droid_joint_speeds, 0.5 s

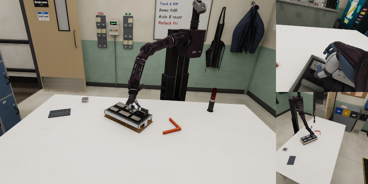R joints 32 82 -99 54 73 18 92, 325 -658 117, 45 22 -87, 45 -89 0, 27, tips 13 12 91, 13 67 91, 5 36 62, -8 34 55, -18 33 50. Torso joints 775. Base. Camera 1160 -1079 671, -81 42 -41, 45 89 2

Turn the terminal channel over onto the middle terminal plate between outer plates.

[0.01, 0.01, 0.00, 0.02, -0.01, -0.01, 0.00, 0.67, 0.000, 0.000, 0.000, 0.000, 0.000, 0.000, 0.000, 0.000, 0.000, 0.000, 0.000, 0.000, 0.000, 0.000, 0.000, 0.000, 0.000, 0.000, 0.000]
